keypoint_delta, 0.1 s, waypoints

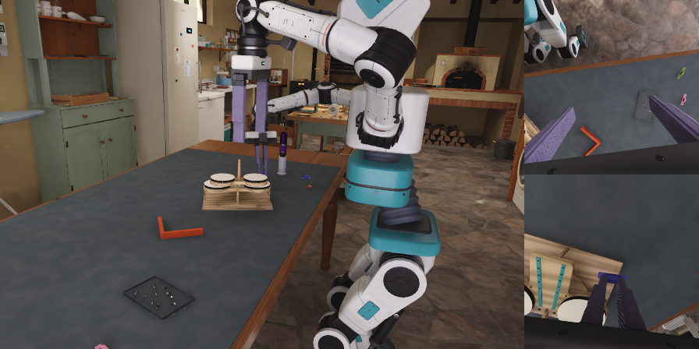R 16 458 1541, 7 96 -25, 96 0 27, 17. L -21 163 865, 0 100 0, -33 0 -94, 128. Base. Camera 1311, 1 29 96, 100 -4 0

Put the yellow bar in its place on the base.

R480489481512501506481502496 L500500501500501499500501499 B500500500
